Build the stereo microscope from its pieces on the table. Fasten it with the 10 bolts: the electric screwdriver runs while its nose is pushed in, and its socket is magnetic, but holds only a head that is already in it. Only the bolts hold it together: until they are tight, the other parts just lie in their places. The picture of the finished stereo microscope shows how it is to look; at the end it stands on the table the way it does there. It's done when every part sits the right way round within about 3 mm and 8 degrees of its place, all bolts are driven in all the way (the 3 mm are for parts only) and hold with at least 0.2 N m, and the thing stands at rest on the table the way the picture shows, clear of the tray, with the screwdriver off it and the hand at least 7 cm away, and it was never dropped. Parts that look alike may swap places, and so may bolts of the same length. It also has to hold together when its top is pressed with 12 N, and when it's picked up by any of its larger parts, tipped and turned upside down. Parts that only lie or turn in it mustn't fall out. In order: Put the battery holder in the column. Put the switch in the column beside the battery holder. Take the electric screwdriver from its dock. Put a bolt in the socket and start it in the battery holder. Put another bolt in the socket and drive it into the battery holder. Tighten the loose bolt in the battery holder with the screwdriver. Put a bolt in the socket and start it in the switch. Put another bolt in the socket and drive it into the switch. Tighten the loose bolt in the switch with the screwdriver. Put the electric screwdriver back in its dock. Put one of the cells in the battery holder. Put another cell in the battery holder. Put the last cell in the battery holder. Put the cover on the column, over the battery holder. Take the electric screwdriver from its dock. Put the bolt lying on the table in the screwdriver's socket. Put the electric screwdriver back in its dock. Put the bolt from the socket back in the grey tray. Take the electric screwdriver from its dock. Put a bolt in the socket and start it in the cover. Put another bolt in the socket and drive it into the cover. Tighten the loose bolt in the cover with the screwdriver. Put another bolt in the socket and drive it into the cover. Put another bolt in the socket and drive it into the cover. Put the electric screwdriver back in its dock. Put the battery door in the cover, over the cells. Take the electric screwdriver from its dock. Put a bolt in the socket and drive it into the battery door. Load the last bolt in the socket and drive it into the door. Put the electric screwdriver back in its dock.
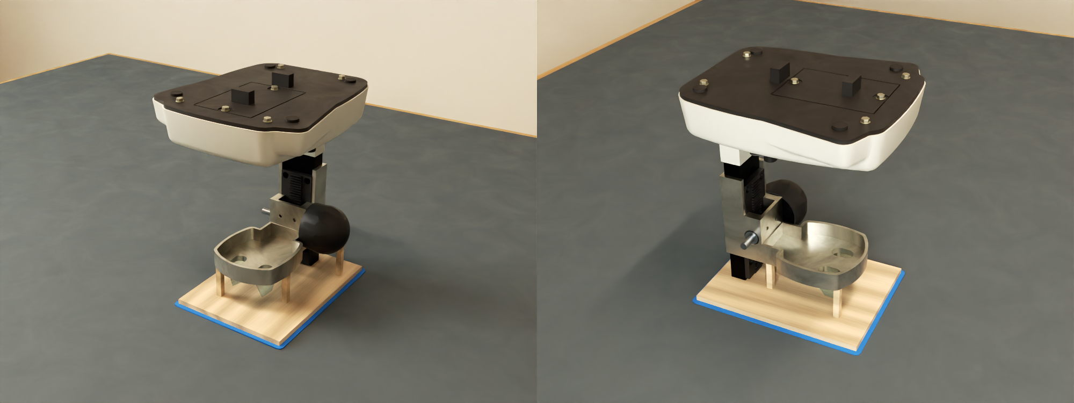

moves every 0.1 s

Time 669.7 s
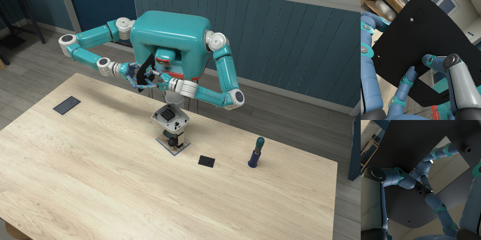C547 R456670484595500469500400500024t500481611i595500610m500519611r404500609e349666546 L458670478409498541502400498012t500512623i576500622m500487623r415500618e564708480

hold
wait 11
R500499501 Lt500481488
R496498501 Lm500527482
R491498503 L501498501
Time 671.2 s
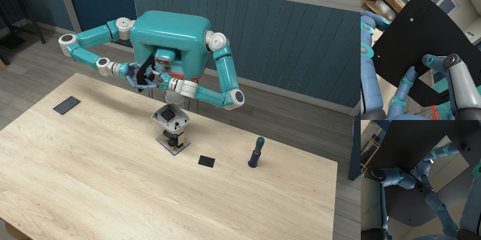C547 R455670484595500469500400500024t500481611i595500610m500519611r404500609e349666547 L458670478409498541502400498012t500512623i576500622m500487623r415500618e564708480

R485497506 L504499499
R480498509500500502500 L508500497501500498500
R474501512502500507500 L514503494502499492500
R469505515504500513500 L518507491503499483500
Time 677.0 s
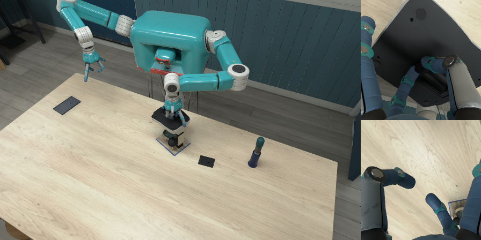C547 R382693523501600500595499469024t500481611i595500610m500519611r404500609e346627585 L488714455501600501426501432006t500509621i576500622m500490622r415500618e560661465

Lt500485490
hold
hold
hold
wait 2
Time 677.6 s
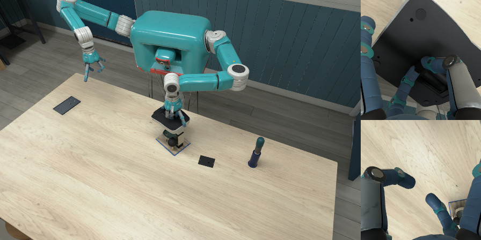C547 R382693523501600500595499469024t500481611i595500610m500519611r404500609e346627585 L488714455501600501426502432006t500509621i576500622m500490622r415500618e560662465

hold
Lm500524484
Lt500487492m500521487
Lt500494497m500509495
Lt500501500m500499500
Lt500502500m500498500
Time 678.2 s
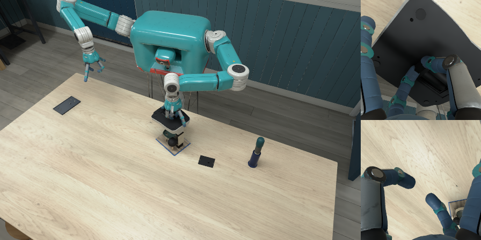C547 R382693523501600500595499469024t500481611i595500610m500519611r404500609e346627585 L488714455501600501426501432008t500510621i576500622m500489622r415500618e560661465

Lt500503500i501500499m500497500r499500499
L501499501t500511501i509500496m500489500r495500497
Lt500513501i512500494r493500495
Lt500509501i514500491m500491501r492500494
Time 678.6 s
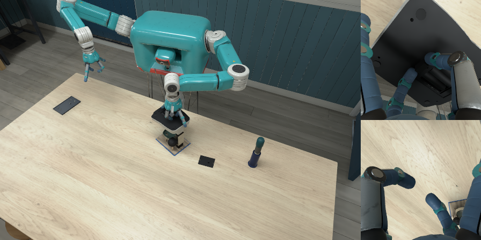C547 R382693523501600500595499469024t500481611i595500610m500519611r404500609e346627585 L488714455501600501426501432024t500519622i583500618m500481622r412500615e560662465

Lt500506501i510500493r493500494
Lt500504502i509500493
Lm500498501r497500497
Li504500497r498500498
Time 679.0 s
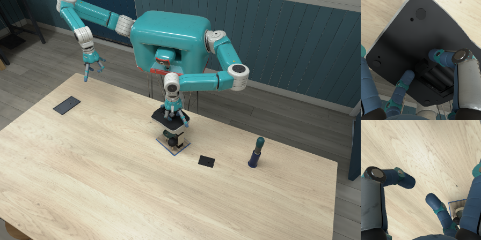C547 R382693523501600500595499469024t500481611i595500610m500519611r404500609e346627585 L488714455501600501426501432033t500523623i594500611m500477623r408500612e560661465

Lt500503501r498500498
Li501500499r498500498
hold
hold
Li502500498
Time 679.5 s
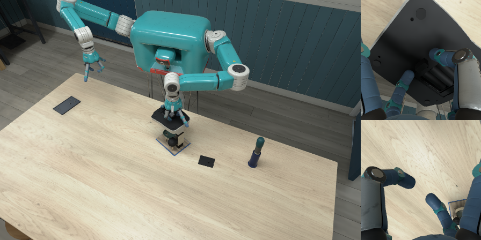C547 R382693523501600500595499469024t500481611i595500610m500519611r404500609e346627585 L488714455501600501426501432034t500524623i594500611m500477623r410500614e560661465

hold
Lt500502501m500499500
hold
Li503500497
hold
hold
Li502500498
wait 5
Lt500501501
hold
hold
hold
hold
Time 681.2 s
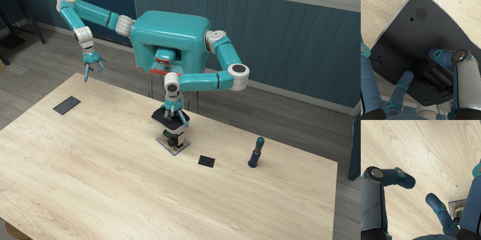C547 R382693523501600500595499469024t500481611i595500610m500519611r404500609e346627585 L488714455501600501426501432034t500524624i594500611m500476623r410500614e560661465

hold
hold
hold
Lt500502500
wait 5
Lm500501500
Lt500501501
hold
hold
hold
hold
Lm500499500
Lt500501500
hold
hold
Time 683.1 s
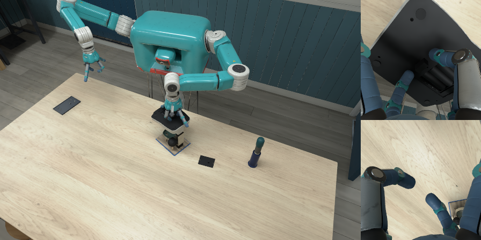C547 R382693523501600500595499469024t500481611i595500610m500519611r404500609e346627585 L488714455501600501426501432034t500524623i594500611m500476623r410500614e560661465

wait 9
Lt500501501
hold
hold
hold
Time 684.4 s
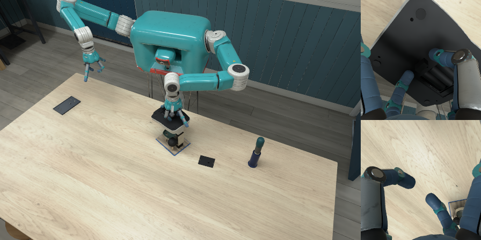C547 R382693523501600500595499469024t500481611i595500610m500519611r404500609e346627585 L488714455501600501426501432034t500524623i594500611m500476623r410500614e560661465

hold
L501497501
L501493501
L505487499500501500500
L512482496500505500500t500499499
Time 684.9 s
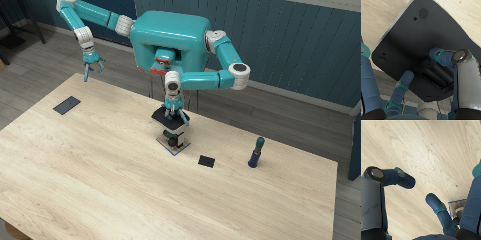C547 R382693523501600500595499469024t500481611i595500610m500519611r404500609e346627585 L490711455501600501425501434035t500525624i594500611m500476623r410500614e561660465

L524481491500510500500
L536485487500514500500
L545490485500517500500
L549494483500519500500
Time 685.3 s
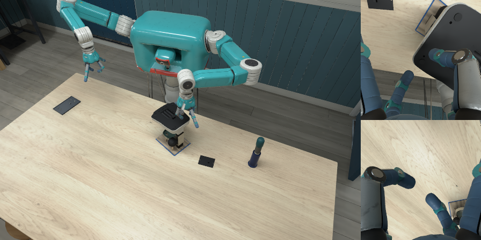C547 R382693523501600500595499469024t500481611i595500610m500519611r404500609e346627585 L506706449501600501413501452034t500524623i594500611m500476623r410500614e573657468

L551496482500519500500
L551496482500519500500
L550496483500520500500
L547496484500520500500
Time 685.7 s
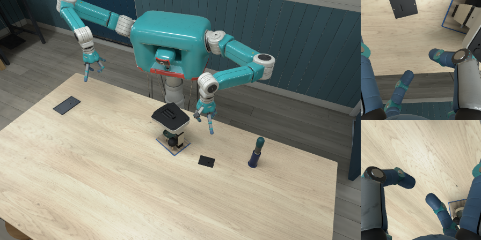C547 R382693523501600500595499469024t500481611i595500610m500519611r404500609e346627585 L528705441501600501402501479034t500524623i594500611m500476623r410500614e589656476

R500499501 L546495483500520499500
L545494483499520499500
L545495484500520500500
L547496483500520500500
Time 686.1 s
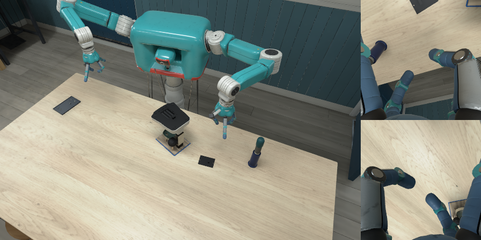C547 R382693523501600500595499469024t500481611i595500610m500519611r404500609e346627585 L547703434501600501400501508034t500524623i594500611m500476623r410500614e599654483

L550497483500519500500
L550496482500519500500
L549496482499520500500
L546496481499520500500
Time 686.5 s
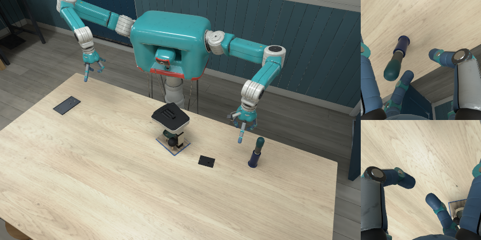C547 R382693523501600500595499469024t500481611i595500610m500519611r404500609e346627585 L569702426501600500407501537034t500524623i594500611m500476623r410500614e604653489

L545497482500520500500
L545497483500519500500
L539497487500516499500
L527496492499511499500e499497500
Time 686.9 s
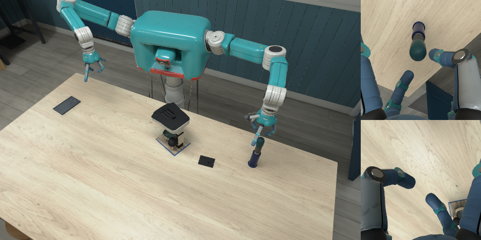C547 R382693523501600500595500469024t500481611i595500610m500519611r404500609e346627585 L586702420500600500419500559034t500524623i594500611m500476623r410500614e605654489

Re500500500 L515496496499507500500
hold
L501498500
hold
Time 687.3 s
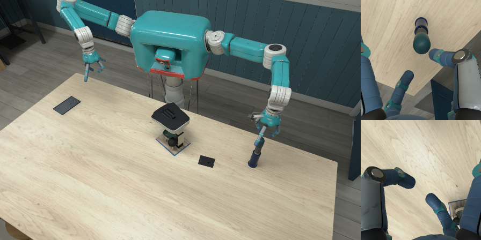C547 R382693523501600500595500469024t500481611i595500610m500519611r404500609e346627585 L589701419500600500421500562034t500524623i594500611m500476623r410500614e605652490

hold
Lt500501501r493500494
Lt500510503i499500501m500491503r497500497
Lt500523505i491500507m500474505r506500504
Lt500538502i483500511m500459502r516500510
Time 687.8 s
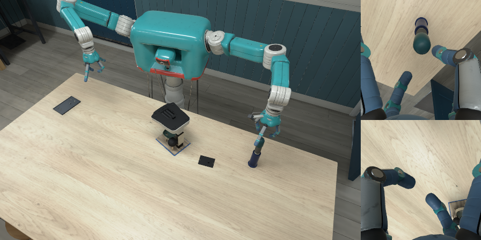C547 R382693523501600500595500469024t500481611i595500610m500519611r404500609e346627585 L589701419500600500421500562052t500533626i592500612m500468626r410500614e605652490

Lt500537498i481500510m500460497r517500509
Lt500528495i486500507m500473495r511500505
Lt500514496r504500501
Lr500500499
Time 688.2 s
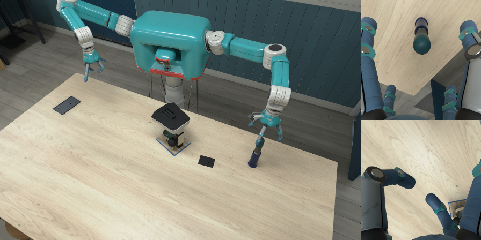C547 R382693523501600500595499469024t500481611i595500610m500519611r404500609e346627585 L589701419500600500421500562126t500571624i574500623m500430624r430500626e605652490

Lr497500497
Lr496500497
Lt500491500i492500500m500507500r504500497
L501498501t500487500i488500500m500511500r509500498
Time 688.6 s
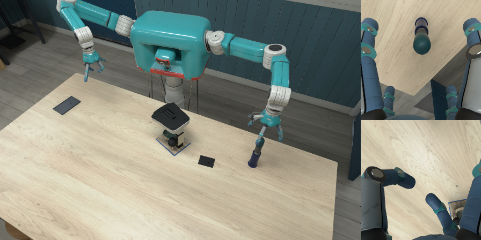C547 R382693523501600500595499469024t500481611i595500610m500519611r404500609e346627585 L589701419500600500421500562126t500571623i571500623m500429624r430500624e605652490

Li489500500m500511500r510500499
Lt500492499i490500499m500510499r510500499
Lt500494500i489500500m500510500r511500500
Lt500495500i489500500m500510500r511500500
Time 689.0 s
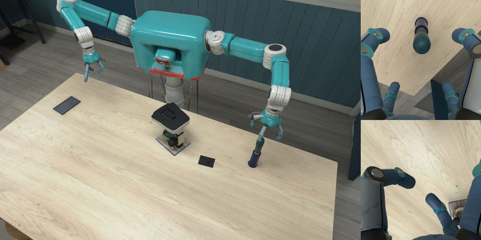C547 R382693523501600500595499469024t500481611i595500610m500519611r404500609e346627585 L589701419500600500421500562100t500557623i557500623m500443623r443500623e605652490

Lt500495500i495500500m500504500r505500500
Lt500494500i495500500m500504500r504500500
Lt500502500r503500500
Lt500496500i487500499m500513499r514500499
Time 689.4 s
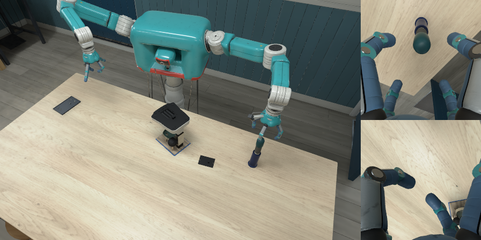C547 R382693523501600500595499469024t500481611i595500610m500519611r404500609e346627585 L589701419500600500421500562089t500552623i550500623m500449624r450500623e605652490

Lt500488500i476500497m500524497r524500497
Lt500479498i471500494m500530494r528500494
Lt500499500i509500501m500492501r491500501
L500499501t500507500i518500502m500483502r482500502
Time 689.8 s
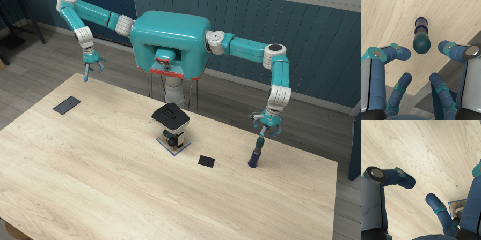C547 R382693523501600500595499469024t500481611i595500610m500519611r404500609e346627585 L589701419500600500421500562052t500539623i527500620m500473620r473500620e605652490

hold
L501498501
L501498501
hold
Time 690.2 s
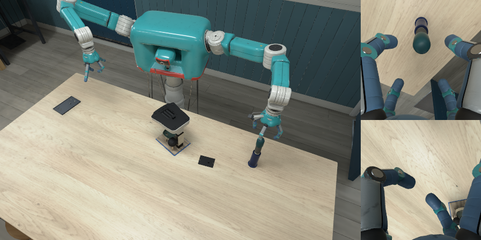C547 R382693523501600500595499469024t500481611i595500610m500519611r404500609e346627585 L589701419500600500421500562083t500549623i548500623m500452623r452500623e605652490

hold
hold
hold
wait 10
L500500501
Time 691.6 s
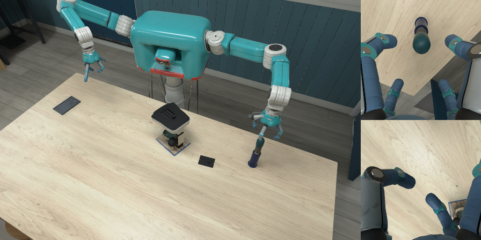C547 R382693523501600500595499469024t500481611i595500610m500519611r404500609e346627585 L589701419500600499421500562083t500549623i548500623m500452623r452500623e605652490

L500506501500500499500
L499515502
L498524502
L498529501500500499500
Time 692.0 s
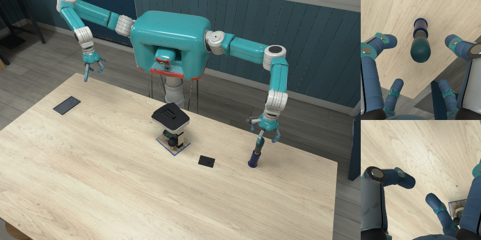C547 R382693523501600500595499469024t500481611i595500610m500519611r404500609e346627585 L589710419501600500421501562083t500549623i548500623m500452623r452500623e606654490

L499531501
L500530501
L501528500
L500527499
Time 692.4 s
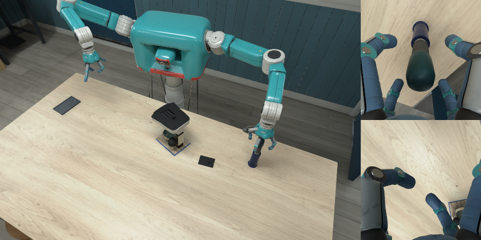C547 R382693523501600500595499469024t500481611i595500610m500519611r404500609e346627585 L588722419502600500421502562083t500549623i548500623m500452623r452500623e605659489

L500523499
L501517499
L501509500
hold
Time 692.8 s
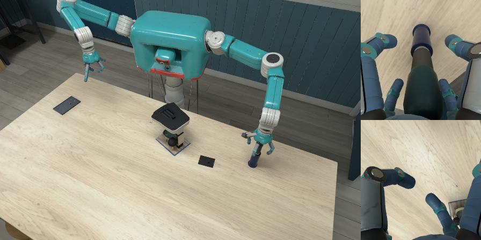C547 R382693523501600500595499469024t500481611i595500610m500519611r404500609e346627585 L589730419502600500421502562083t500549623i548500623m500452623r452500623e605663488

hold
L500498500
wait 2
L501500501
L501502502
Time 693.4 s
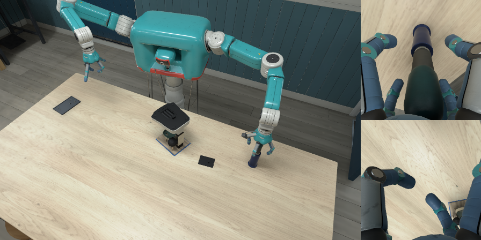C547 R382693523501600500595499469024t500481611i595500610m500519611r404500609e346627585 L589731419502600500421502562083t500549623i548500623m500452623r452500623e605663488

L501504502
L500504501
L499504501
L499504501
